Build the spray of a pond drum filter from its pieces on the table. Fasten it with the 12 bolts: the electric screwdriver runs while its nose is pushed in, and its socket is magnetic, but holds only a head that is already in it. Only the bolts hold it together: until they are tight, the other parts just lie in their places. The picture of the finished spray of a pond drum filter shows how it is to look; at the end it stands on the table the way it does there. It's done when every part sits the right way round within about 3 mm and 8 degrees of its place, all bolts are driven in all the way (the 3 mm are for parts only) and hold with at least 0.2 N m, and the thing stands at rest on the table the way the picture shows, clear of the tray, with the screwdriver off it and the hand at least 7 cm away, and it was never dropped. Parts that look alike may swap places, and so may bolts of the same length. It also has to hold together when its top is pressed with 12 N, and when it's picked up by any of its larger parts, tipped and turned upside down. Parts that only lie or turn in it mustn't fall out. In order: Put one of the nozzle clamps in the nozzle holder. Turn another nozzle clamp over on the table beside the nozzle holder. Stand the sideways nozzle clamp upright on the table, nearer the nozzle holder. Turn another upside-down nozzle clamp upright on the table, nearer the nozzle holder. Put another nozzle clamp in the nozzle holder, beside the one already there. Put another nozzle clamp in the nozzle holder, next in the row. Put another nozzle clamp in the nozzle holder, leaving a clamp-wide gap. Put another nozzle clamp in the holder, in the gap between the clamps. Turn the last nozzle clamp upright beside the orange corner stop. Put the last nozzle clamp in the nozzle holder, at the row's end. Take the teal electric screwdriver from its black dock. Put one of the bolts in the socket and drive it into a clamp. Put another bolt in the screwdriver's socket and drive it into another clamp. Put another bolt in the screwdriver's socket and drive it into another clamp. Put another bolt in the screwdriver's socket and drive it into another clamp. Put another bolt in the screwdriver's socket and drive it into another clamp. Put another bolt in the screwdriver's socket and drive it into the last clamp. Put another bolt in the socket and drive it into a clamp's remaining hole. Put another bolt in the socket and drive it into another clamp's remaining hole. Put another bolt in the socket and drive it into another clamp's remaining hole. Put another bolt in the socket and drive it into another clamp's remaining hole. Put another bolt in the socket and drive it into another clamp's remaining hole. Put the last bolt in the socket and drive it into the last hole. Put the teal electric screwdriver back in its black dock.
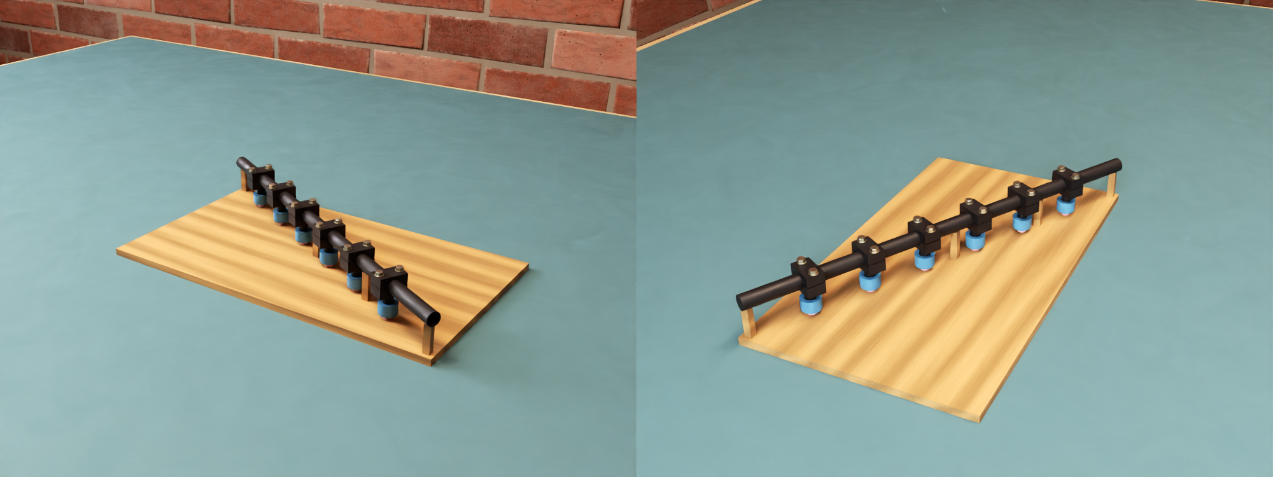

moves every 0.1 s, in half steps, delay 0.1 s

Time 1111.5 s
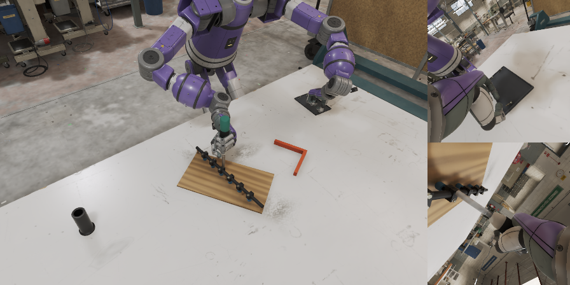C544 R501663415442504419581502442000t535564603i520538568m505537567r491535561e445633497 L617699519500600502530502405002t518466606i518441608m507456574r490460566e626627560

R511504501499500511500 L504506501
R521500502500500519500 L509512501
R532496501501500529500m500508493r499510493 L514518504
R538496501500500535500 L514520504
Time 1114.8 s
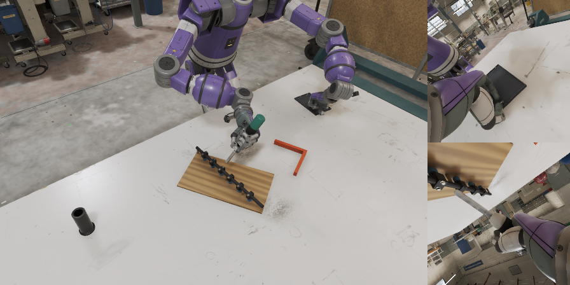C544 R518655415445479419572537442000t535564603i520538568m505537567r490534561e460635490 L620704520499600503530503405002t517465606i518441608m507456574r490460566e626630560

R500498500 Lt501495498i501505498
Lm500500497r500500497
L501500502t500497499i500503499m500500497r500500497
Rm500508493 Lt499501502i499498502m499500504r500500503
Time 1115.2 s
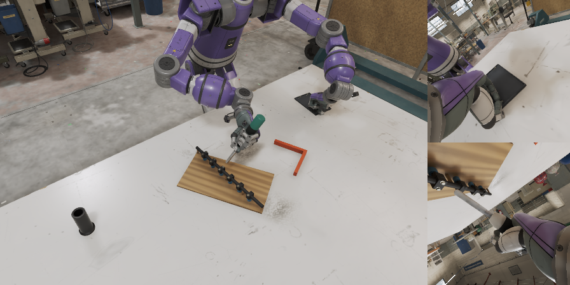C544 R518655415446479419572537442000t535564603i520538568m506537567r490534561e460635490 L620705520499600503530503405000t518461604i519446606m507456571r490460563e625630560

L499502504t499502501i499499501m499500504
L497504509t499501502i499498502m500500502
L497506511t500501502i500499501m500500501
Rm499508493 L497506511t500502503
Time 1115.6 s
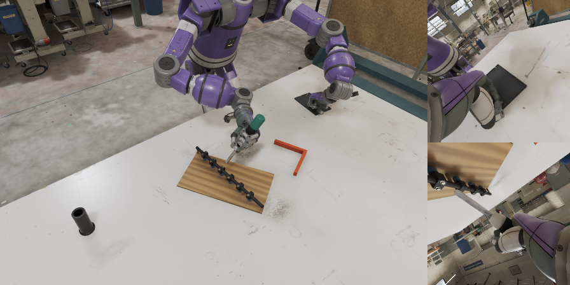C544 R518654415445479419572537442000t535564603i520538568m506537567r490534561e460635490 L620705521499600503530503405000t518461605i519445607m506456573r490460566e626630561

L497506511
L497506511
L500506508t500503503
hold
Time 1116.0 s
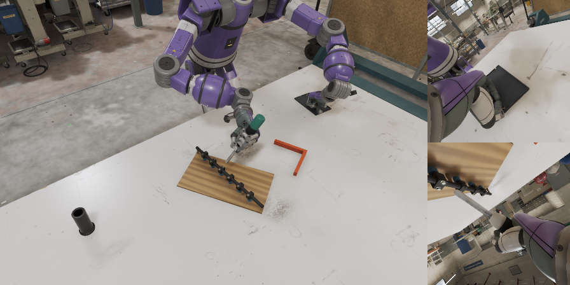C544 R518654415445479419572537442000t535564603i520538568m505537567r490534561e460635490 L620705523499600502530503405000t517461606i519444608m506457574r490460566e628630563

hold
Lt500498501i500504500
Rr500510493 Lt500496501i500505500
L500502500t500501500i500501499
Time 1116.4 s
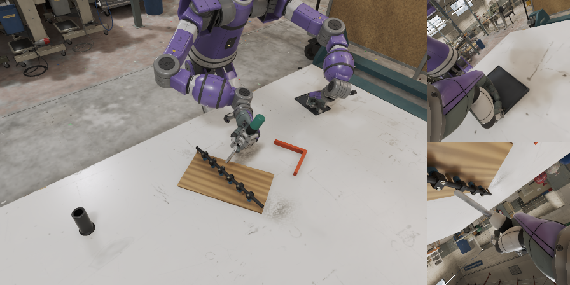C544 R518654415445479419572537442000t535564603i520538568m505537567r490534561e460635490 L620705523499600502530502405000t517460606i519446608m506457574r490460566e628630563

Rm500508493 Lt501498498i501503498m500500499r500500499
Lt501495497i501506497m500500497r500500497
hold
Lm500500497r500500497
Lm500500497r500500497
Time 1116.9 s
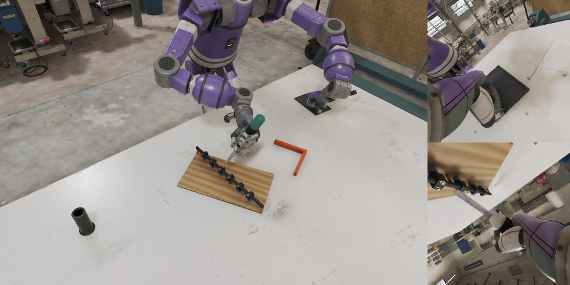C544 R518654415445479419572537442000t535564603i520538568m505537567r491535561e460635490 L620705523499600503530503405000t517459606i519448608m506457571r490460563e628630563

Li501505497m500500497
L500496500m500500497r500500497
Rr499509492 L500490500m500500497r500499497
Rm501508493 L500484500m500500497
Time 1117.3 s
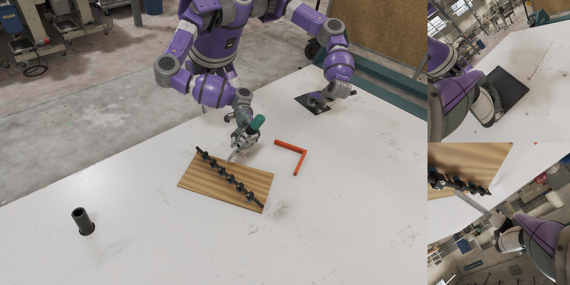C544 R518655415445479419572537442000t535564603i520538568m505537567r491535561e460635490 L620705523499600503530503405000t517459606i519448608m506456568r490460560e628630563

L500482500m500500497r500499498
L500482500m500499498r500499498
L500482500m500499498
Rm500508493r499510493 Lr500499499
